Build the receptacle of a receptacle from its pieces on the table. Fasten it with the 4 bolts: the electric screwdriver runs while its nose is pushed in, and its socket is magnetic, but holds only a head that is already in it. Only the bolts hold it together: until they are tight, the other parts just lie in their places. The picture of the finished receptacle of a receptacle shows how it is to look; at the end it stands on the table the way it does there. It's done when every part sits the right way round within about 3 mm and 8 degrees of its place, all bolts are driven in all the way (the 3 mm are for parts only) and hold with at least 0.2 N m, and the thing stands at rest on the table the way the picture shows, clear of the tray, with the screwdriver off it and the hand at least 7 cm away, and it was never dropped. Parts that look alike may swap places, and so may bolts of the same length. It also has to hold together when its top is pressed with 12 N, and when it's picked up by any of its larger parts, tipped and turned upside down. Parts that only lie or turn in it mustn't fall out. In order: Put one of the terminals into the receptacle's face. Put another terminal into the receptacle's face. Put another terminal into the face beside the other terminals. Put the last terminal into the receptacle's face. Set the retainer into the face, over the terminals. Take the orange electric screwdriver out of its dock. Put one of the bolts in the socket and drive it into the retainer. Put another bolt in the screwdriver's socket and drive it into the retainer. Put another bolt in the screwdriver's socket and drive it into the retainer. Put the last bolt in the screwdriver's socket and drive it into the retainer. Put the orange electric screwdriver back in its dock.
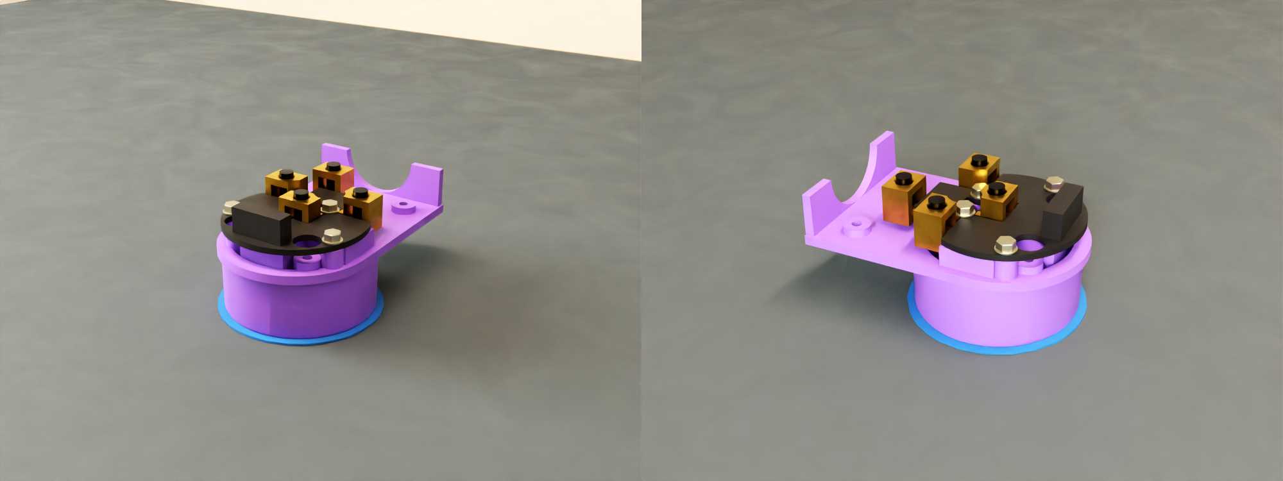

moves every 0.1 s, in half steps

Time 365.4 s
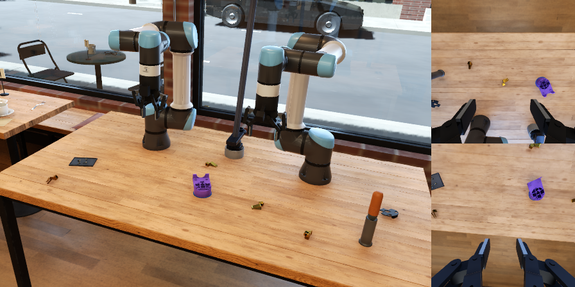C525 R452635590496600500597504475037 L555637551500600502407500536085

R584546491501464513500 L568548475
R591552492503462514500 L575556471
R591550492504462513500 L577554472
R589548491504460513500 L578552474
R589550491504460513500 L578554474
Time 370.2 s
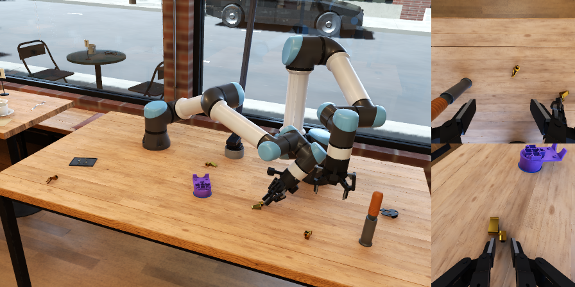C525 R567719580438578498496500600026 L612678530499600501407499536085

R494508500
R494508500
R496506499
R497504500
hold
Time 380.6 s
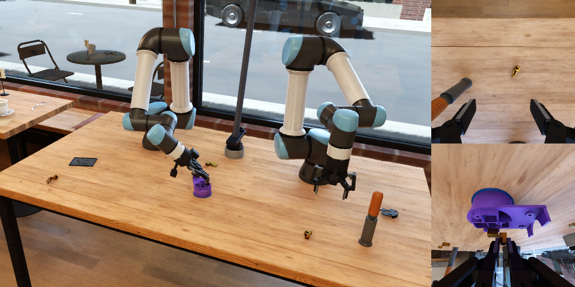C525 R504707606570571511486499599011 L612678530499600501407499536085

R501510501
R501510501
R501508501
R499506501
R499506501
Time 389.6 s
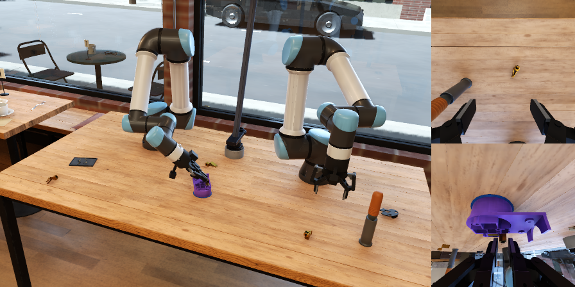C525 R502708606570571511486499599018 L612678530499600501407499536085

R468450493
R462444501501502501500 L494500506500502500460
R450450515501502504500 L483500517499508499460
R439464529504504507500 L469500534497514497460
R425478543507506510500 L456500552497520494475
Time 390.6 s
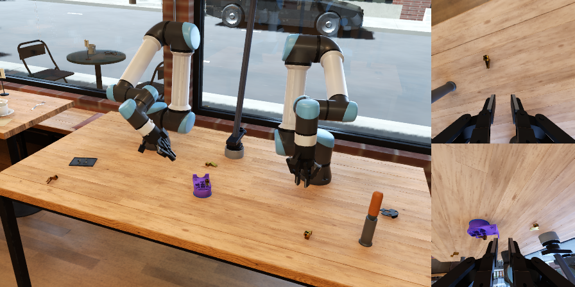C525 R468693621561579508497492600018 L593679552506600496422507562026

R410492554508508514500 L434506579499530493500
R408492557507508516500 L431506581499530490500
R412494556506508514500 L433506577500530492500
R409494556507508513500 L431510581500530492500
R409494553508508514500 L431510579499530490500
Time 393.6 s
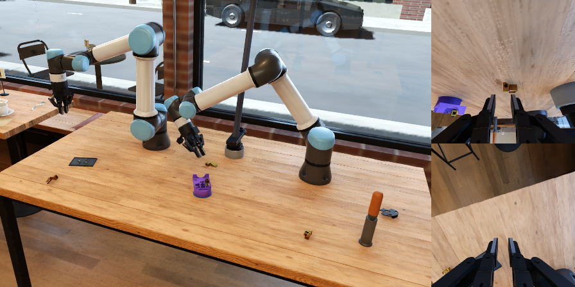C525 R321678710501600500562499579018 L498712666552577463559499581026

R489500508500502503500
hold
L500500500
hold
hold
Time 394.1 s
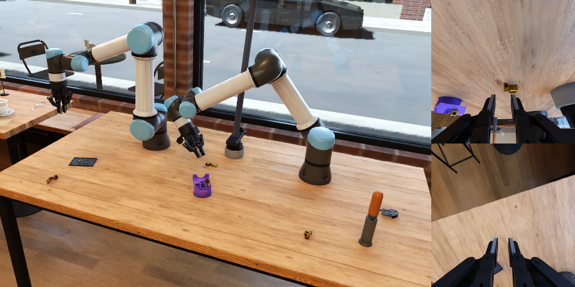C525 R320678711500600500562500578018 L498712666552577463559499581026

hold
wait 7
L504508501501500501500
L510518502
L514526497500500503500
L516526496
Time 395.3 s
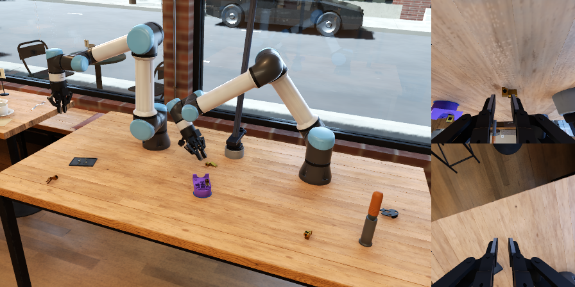C525 R320679711500600500562500578018 L500715665551578463559499581026

L516522496
L511516497
L507514496
L506512494
L504508496
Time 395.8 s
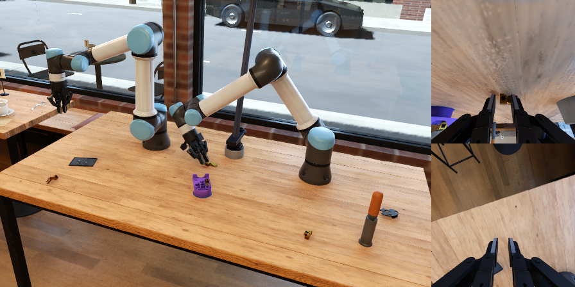C525 R320679711500600500562500578018 L503720664551578463559500581026

L504504499
L504504499
L501504499
hold
hold
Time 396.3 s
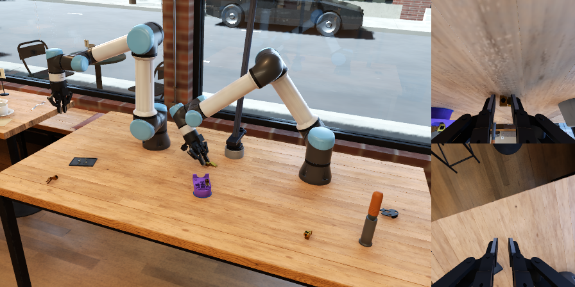C525 R320678711500600500562500578018 L503721664550578463559500581026

L500500500500500500481
hold
hold
hold
L501496499
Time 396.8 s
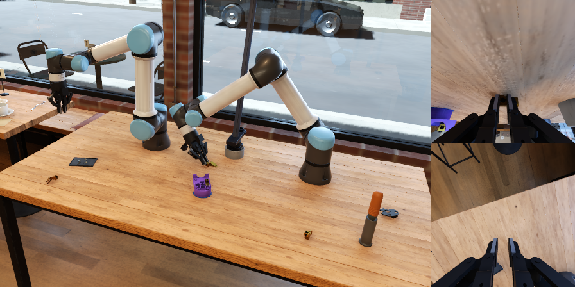C525 R320679711500600500562500578018 L503721664550578463559500581012

L501486499
L500474500
L499460501
L499456501
L499460501
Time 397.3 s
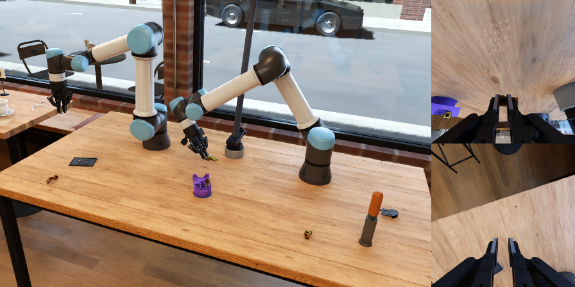C525 R320679711500600500562500578018 L503712664550578463559500581012

L501472501
hold
L501498499
hold
hold
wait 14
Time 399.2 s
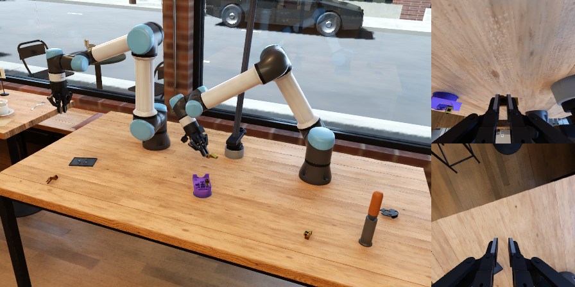C525 R320679711500600500562500578018 L504710664550578463559500581012

R500502492500502500505 L499492499499496501500
R502504476500506497500 L499478493496490504500
R503510455501512493500 L497470483491478508500
R504516432502518490497 L496470473486460514500
R506522415500522489500 L496474465477446517500
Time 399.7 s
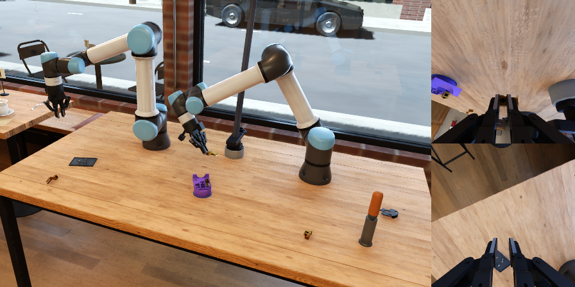C525 R320681701504600501569496572020 L503704660551579467544509589012

R507524407500524489500 L493480459474438517500
R505526402502526487500 L493486456472434517500
R507524401502526487500 L495488455472432517500
R508524402503526489500 L493490456472434514500
R505526402504526487500 L492490455470432512500
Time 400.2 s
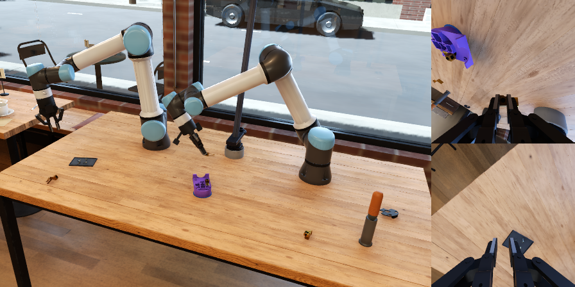C525 R323688672517599501584485551020 L501700647556580480476539589012

R504526404503524486500 L493490456470434510500
R505526402503526486500 L495490455469434508500
R507524404504526487500 L495490458469434505500
R505524402504524487500 L493490456467434504500
R504524404504524487500 L493490456466434502500
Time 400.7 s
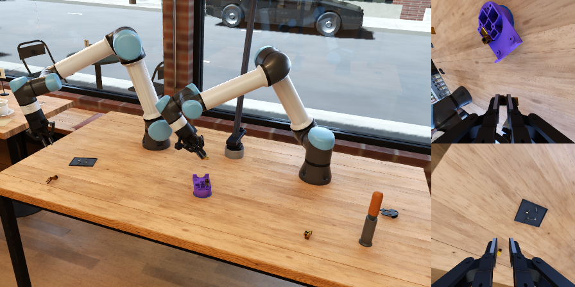C525 R324694648528596501591473531020 L500697636560579491432556548012

R504524401507526487500 L493488456465434501500
R504526401507526487500 L493490456465434498500
R505528402507524487500 L493490456465434495500
R507534412507522487500 L493490456465436493500
R508540425506518489500 L493488456465436493500
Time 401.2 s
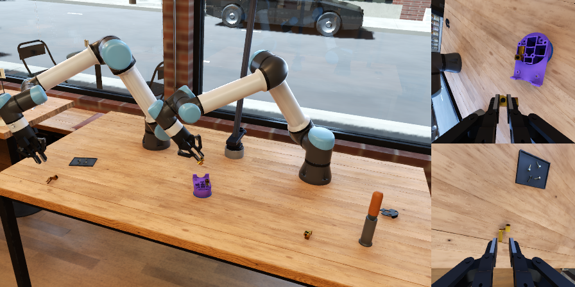C525 R326703619540592502591460505020 L498694623564577504427563472012

R508542448503514492500 L493490456463436491500
R507536473 L493490456462438490500
R506524492 L492490457462438487500
L493492456462438484500
R499502501500502500500 L493492456461438483500
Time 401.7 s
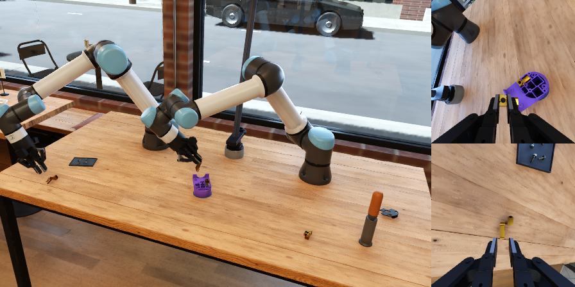C525 R328710614543590501590457501020 L496691611567572516469548418012

R499500501 L495494458462440481500
L493502462465446481500
L495514466469454483500
L496524476476468487500
L497530486487482493500
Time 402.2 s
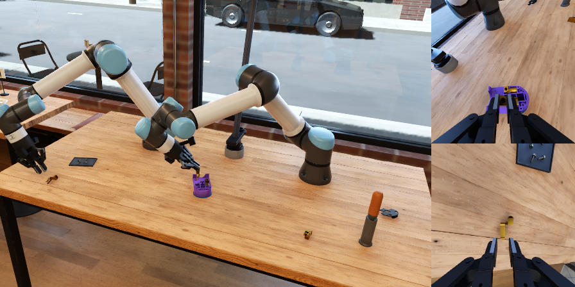C525 R327710614543590500590457500020 L494694602569568525513522403012

L499526496494494497500
hold
L500502500
hold
hold
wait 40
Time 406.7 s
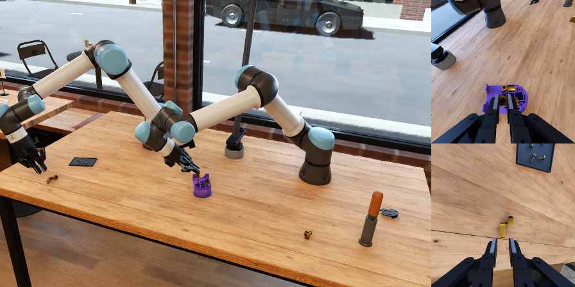C525 R327710614543590500590457500020 L494696602569568525514521403012

L500504500
L500510500500502500500
L500512500
L500510500
L500508500
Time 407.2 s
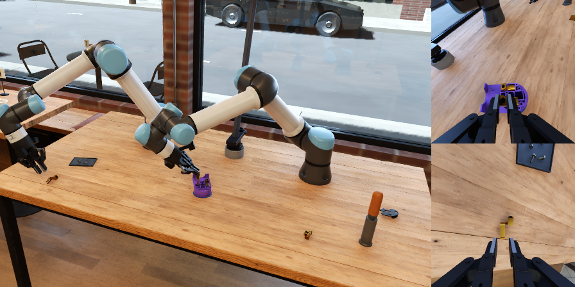C525 R327710614543590500590457500020 L494699602569568524513521403012

L500506500
L500504500
L501502499
L500502497
hold
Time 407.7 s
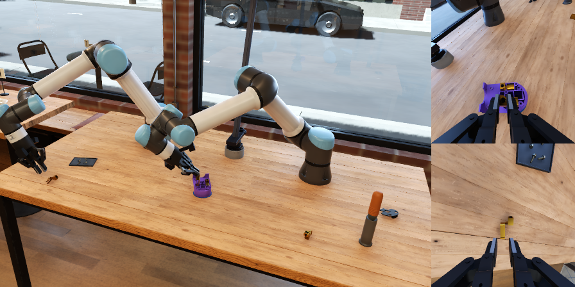C525 R327710614543590500590457500020 L494700601569568524513521403012

hold
L500502500494500500500
L500506503490500498500
L499508507487502498500
L499506507486502500500
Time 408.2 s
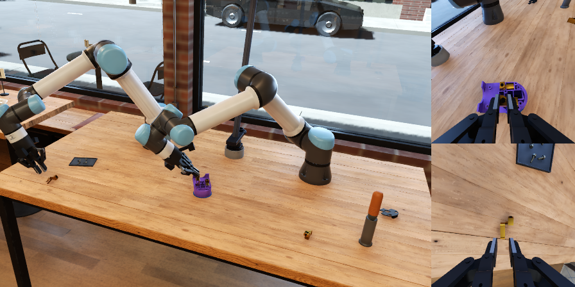C525 R327710614543590500590457500020 L494701602570569520513515402012

L499506507486500500500
L500508508487500498500
L500508508487500498500
L500508506490500498500
L500508503493500499500
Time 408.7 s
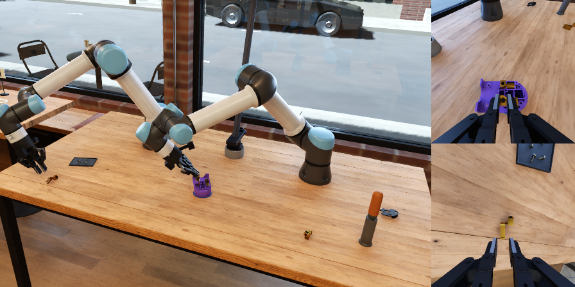C525 R327710614543590500590457500020 L494703604571569511513502401012

L499510501
L499510501
L499512501
L499512501
L500510500
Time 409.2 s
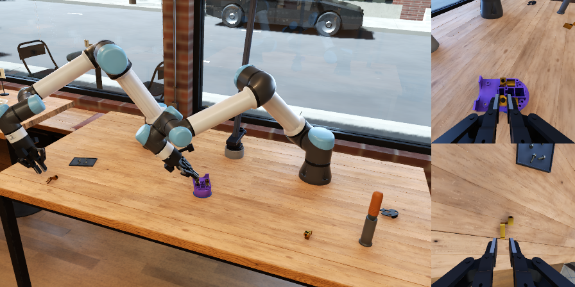C525 R327710614543590500590457500020 L494706604571569510513501401012

L499510501
L499510501
L500508503
L500506503
L499506501
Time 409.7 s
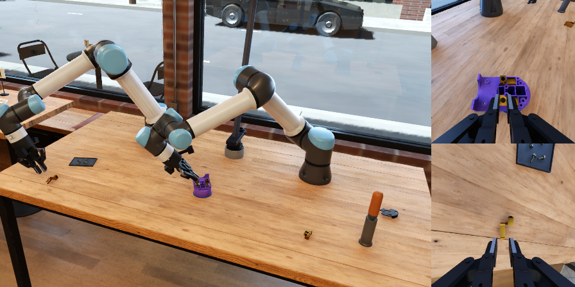C525 R327710614543590500590457500020 L494708604571569510513501401012

L500506500
L500504500
L503502500
L503502500
L500502500
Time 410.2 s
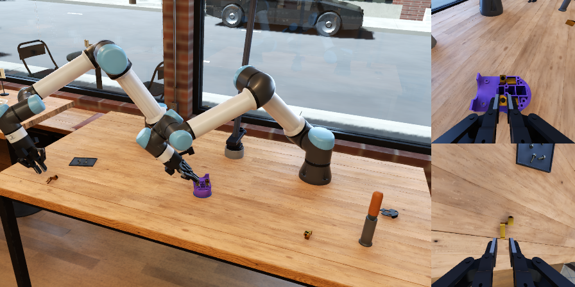C525 R327710614543590500590457500020 L494710604571570510513501401012

L500504500
hold
hold
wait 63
R503506500 L500504500500500500514
R507516501 L500504500500500500506
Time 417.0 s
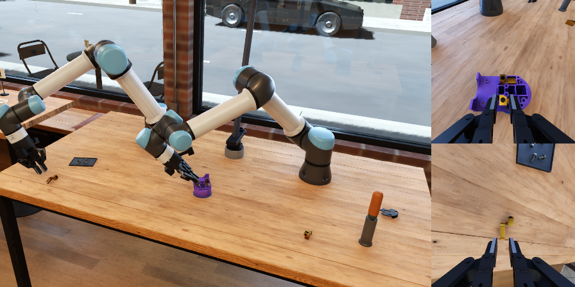C525 R328711614543590500590457500020 L494710604571569510513501401027

R511524500
R511526500499500501500
R510524499 L493492499
R508520500 L480480497
R508516500 L472464497
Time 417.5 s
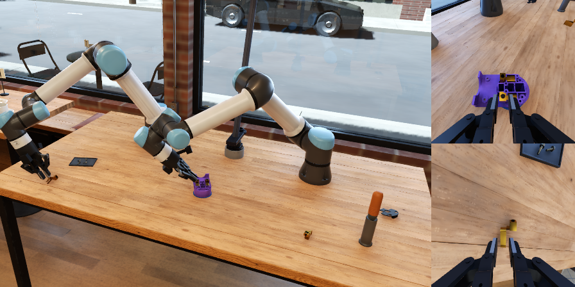C525 R330717614542591500591458501020 L492708604571570510513501401018

R506512500 L470448495
R503508500 L486444491500500503500
R503506500 L517450489500500508500
R503506500 L550460482498500516500
R503506500 L578470477497500523500
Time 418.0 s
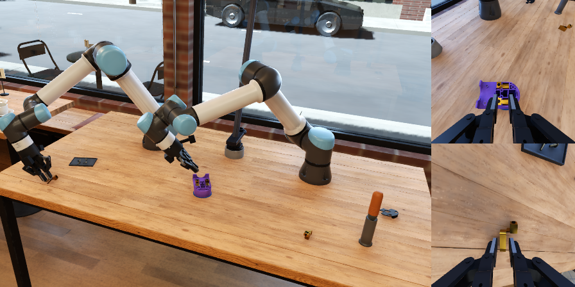C525 R332719614542591500591458501020 L493695601567574510513502401018

R501504501500500500480 L594476473497500525500
L599478473495500527500
R500494500 L601478471495500527500
R500486500 L598476471495500527500
R499472499 L598476471495500527500
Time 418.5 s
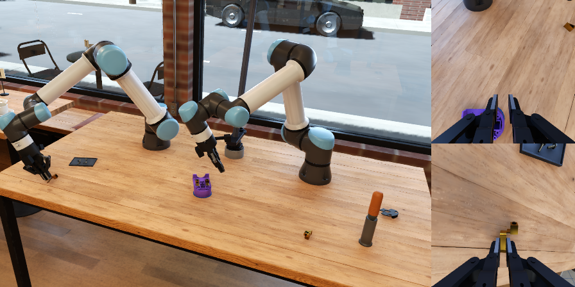C525 R332718614542591500591458501009 L523689593544589508513502401018

R499460499 L599476470494500528500
R500456500 L599476470494500528500
R501462501 L601478471495502527500
R500474500 L598478471497502525500
L599476470495500527500
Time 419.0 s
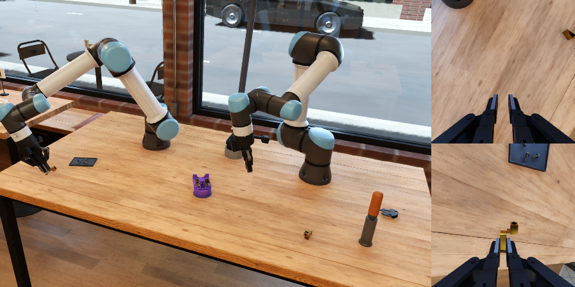C525 R332709614542591500591458501009 L548684586522598505512502401018

L595476471496500524500
R500500500 L589478474496500521500
L574482478496500518500
L553486482497500514500
L531492489
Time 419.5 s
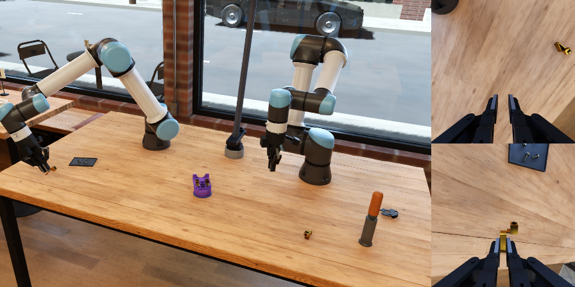C525 R332709614542591500591458501009 L570678579500600501512501401018

L513496496500500500500
hold
hold
hold
hold
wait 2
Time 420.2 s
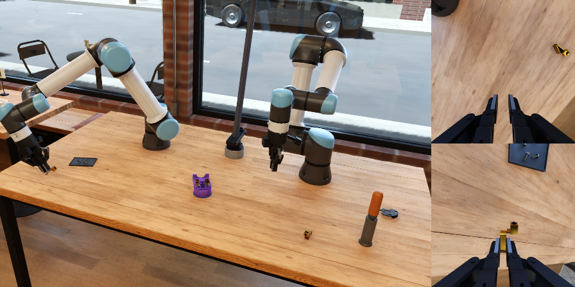C525 R332709614542591500591458501009 L571678579500600501512501401018

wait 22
R500496500 L497498500499502501513
R503480500500502500500 L480494500501512504500
R510464499500508500500 L460490500503526509500
R531450495500522500500 L438484499501542513500
R552440491499536501500 L417478498500556517500
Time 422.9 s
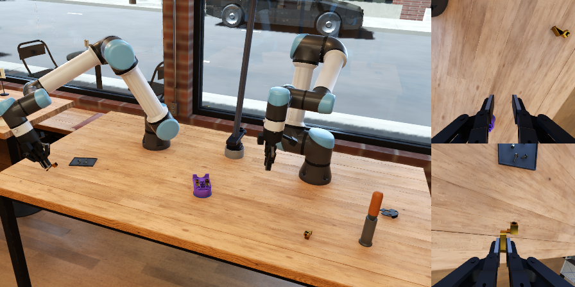C525 R335702613542591497590458493009 L563676579495600503493502400031

R574442487497548500500 L402474498498564521500
R586454485499554496500 L401472499497566523500
R591458484497558494500 L398470499494568525500
R592458483496560490500 L395470499493568527500
R592458483494558486500 L397472498490566527500
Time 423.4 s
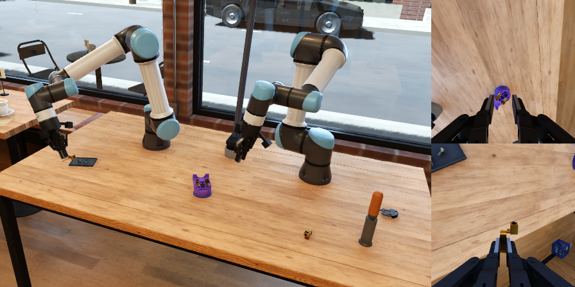C525 R358688609537589474574455450009 L535668578477597507436491424031

R592458483493558484500 L397472498487566527500
R595458483493558482500 L395472499484566530500
R595458483493558479500 L395472499481566530500
R594456484492556474500 L395472499478564529500
R594456484492554472500 L395472496476562532500
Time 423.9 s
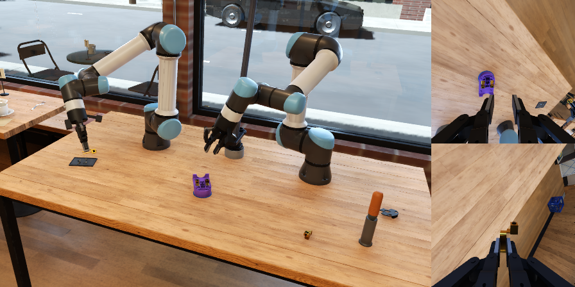C525 R384676604531581450528442424009 L506661578460591512410463478031

R594458484490550470500 L397472498474560534500
R594458484489550466500 L395472499473560532500
R594458484489548463500 L394470498470558532500
R592460483488546462500 L397470498467556535500
R592460480486544460500 L397472498464556535500
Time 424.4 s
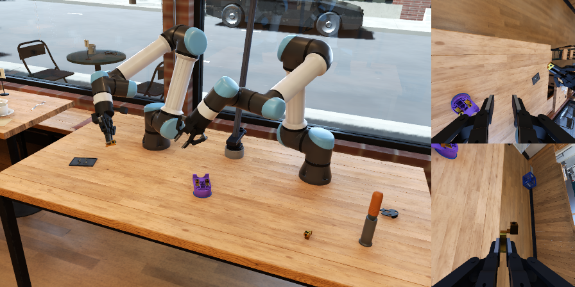C525 R410665600525566429472435429009 L478653577443580517430441540031

R589464477486540460500 L398472499463552534500
R580478467486532463500 L397472498461550535500
R565492461488524470500 L398476499461546535500
R543504464493512482500 L402492503467536529500
R520510469496504493500 L414504506474526522500
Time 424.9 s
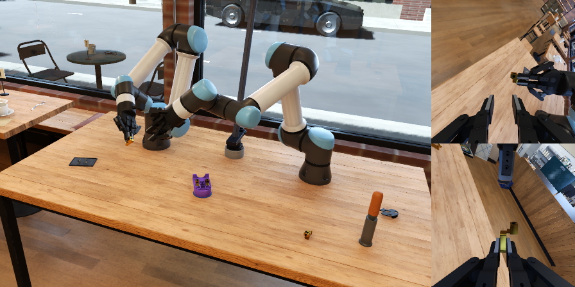C525 R429660592520553417437443448009 L450647577430568520474449582031

L438516505486514514500
R500502494 L465516507496504507500
R499500499 L486510503499500504500
hold
hold
